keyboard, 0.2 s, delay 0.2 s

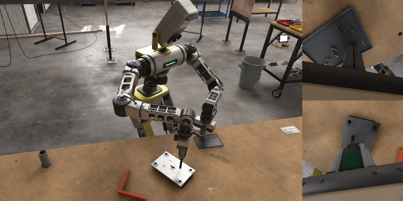R 164 784 722, 1 100 0, -30 0 -95, 35. L 316 909 957, -4 100 -6, -84 0 54, 2. Base. Camera 925, 1 57 82, 100 -2 0

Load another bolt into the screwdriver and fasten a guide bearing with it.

R> x10 L> x2
